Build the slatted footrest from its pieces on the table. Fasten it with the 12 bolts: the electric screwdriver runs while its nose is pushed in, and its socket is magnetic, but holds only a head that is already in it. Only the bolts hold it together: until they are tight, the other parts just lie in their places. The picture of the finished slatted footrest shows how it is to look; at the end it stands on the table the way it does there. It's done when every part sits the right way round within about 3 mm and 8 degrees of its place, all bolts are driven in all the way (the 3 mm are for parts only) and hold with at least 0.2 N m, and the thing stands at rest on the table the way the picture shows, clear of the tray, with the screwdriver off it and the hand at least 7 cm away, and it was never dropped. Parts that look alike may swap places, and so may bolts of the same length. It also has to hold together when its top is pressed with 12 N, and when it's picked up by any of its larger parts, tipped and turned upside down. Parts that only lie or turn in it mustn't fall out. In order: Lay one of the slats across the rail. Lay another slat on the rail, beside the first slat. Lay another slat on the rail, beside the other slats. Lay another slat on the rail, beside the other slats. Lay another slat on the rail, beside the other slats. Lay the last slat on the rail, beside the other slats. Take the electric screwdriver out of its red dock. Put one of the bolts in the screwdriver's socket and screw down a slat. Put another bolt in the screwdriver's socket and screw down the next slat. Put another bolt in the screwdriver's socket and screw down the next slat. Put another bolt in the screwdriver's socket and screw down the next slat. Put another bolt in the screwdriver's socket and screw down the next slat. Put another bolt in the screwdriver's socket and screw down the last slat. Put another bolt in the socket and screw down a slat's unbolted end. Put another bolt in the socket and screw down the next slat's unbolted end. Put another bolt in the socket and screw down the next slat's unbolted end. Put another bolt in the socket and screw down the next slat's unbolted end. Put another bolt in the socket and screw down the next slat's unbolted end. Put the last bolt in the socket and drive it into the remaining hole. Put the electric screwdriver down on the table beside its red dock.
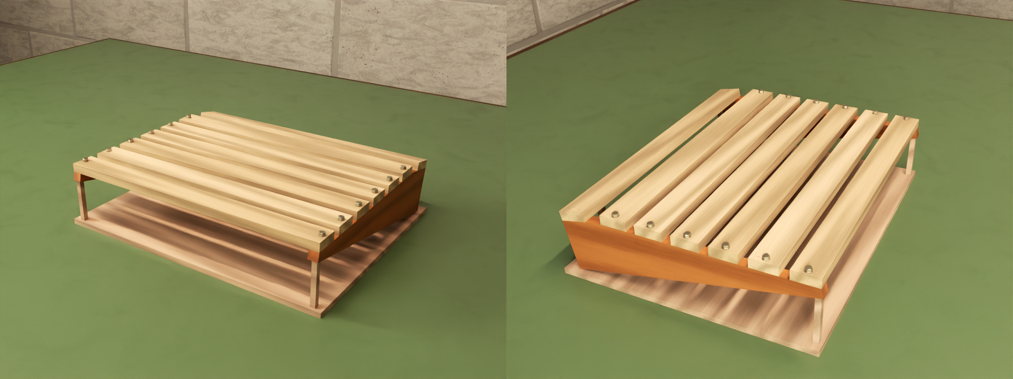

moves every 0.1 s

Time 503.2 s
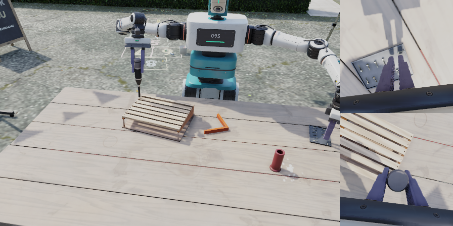C534 R460661577498594466400500506036e432627664 L693714508497600501447499415010e688629581

L499495495500470500500
L499495495500470500500e495495494
Re500500500 L500495495500470500500
L500496496500470499500e496497495
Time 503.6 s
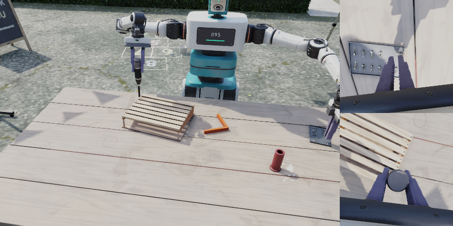C534 R460661577498594466400500506036e432626664 L692711506497600500490499401010e686628579

Re500505498 L500496496500471499500
L499495494500471500500e495495495
Re500504498 L500497496500470500500
L500494494500470500500
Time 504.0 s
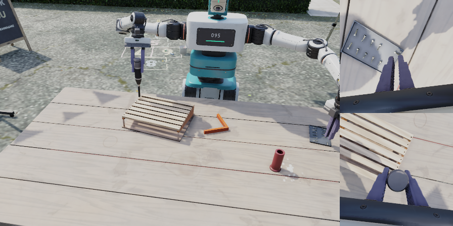C534 R460661577498594466400500506036e432626664 L692709505498600498534499406010e685627577

L500496497500470500500
L499495495500470500500
L500496495500471500500
L500498495500472500500e494496494
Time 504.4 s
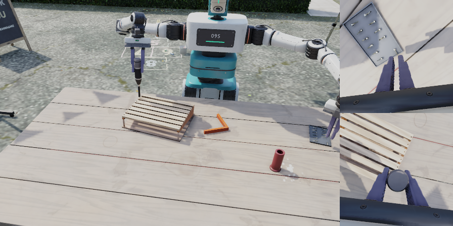C534 R460661577498594466400500506036e432627664 L692707502499600498576499435010e683627575

Re500500500 L500506496500475500500
L499513497500481500500
L500515499500490500500
L500509499
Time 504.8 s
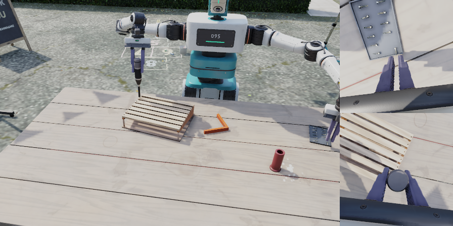C534 R460661577498594466400500506036e432627664 L691711501500600498591499459010e681629573

L500505501
L500502500500500500500
hold
hold
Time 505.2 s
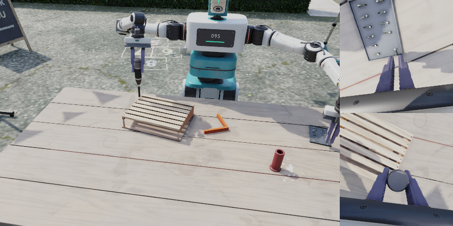C534 R460661577498594466400500506036e432627664 L691712501500600498591499459010e680630573

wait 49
L500500501500500500505
L502502503
L504504507
L506508511500499500500
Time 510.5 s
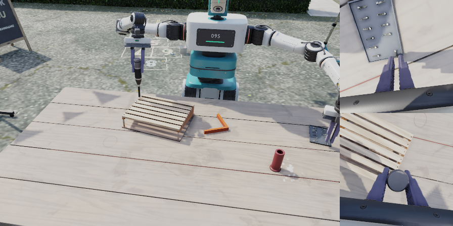C534 R460661577498594466400500506036e432627664 L692713503500600498591499459014e682630574

L507510514500498501500
L505511511500499501497
L502509504
L500506501
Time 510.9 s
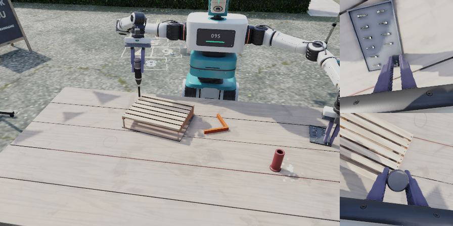C534 R460661577498594466400500506036e432627664 L694717507499600497592499460015e685631578

L499503501
L497501501
L496500502e501495501
Re500500500 L496500501
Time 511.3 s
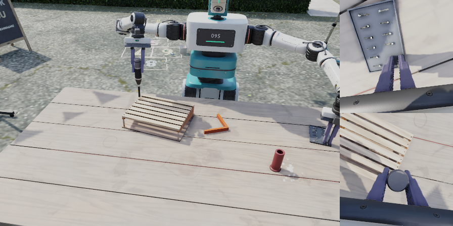C534 R460661577498594466400500506036e432626664 L693718507499600497592499460012e685630578

hold
L501503501
L501503500
L500503500
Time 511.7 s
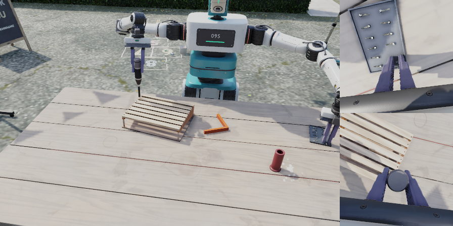C534 R460661577498594466400500506036e432627664 L693719507499600497592500460012e685631578

hold
L500501500
L500501500500500500488
hold
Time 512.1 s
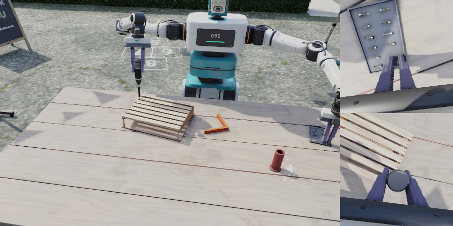C534 R460661577498594466400500506036e432627664 L692719507500600497592499460009e685631578

hold
hold
L501501503
L503500510
